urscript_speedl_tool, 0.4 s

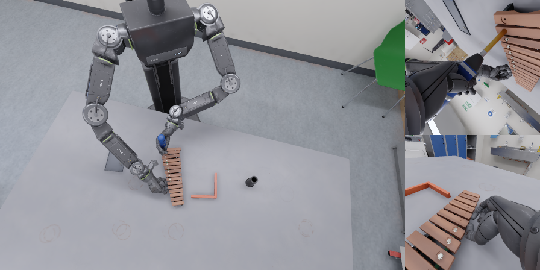R -127 1116 195, 57 81 15, 25 1 -97, 3, tips 14 28 91, 15 51 92, 5 37 63, -8 34 55, -18 33 50. L -129 983 332, 22 11 -97, 95 -24 18, 0, tips 17 -53 100, 18 -60 104, 4 -35 104, -10 -44 101, -24 -47 92. Base. Camera 1137, 5 92 40, 100 -5 0

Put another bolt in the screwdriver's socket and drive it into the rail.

speedl(in_tool([0.000, 0.000, 0.000, 0.00, 0.00, 0.00]), a=5) # right
rq_move(243) # right
set_thumb([0.000, 0.000, 0.000]) # right
set_index([0.000, 0.000, 0.000]) # right
set_middle([0.000, 0.000, 0.000]) # right
set_ring([0.000, 0.000, 0.000]) # right
set_little([0.000, 0.000, 0.000]) # right
speedl(in_tool([-0.013, 0.005, -0.001, 0.00, -0.01, -0.01]), a=5) # left
rq_move(255) # left
set_thumb([0.001, 0.002, 0.002]) # left
set_index([0.000, 0.000, 0.000]) # left
set_middle([0.000, 0.000, 0.000]) # left
set_ring([0.001, 0.004, 0.000]) # left
set_little([0.000, 0.000, 0.000]) # left
set_base([0.000, 0.000, 0.000])
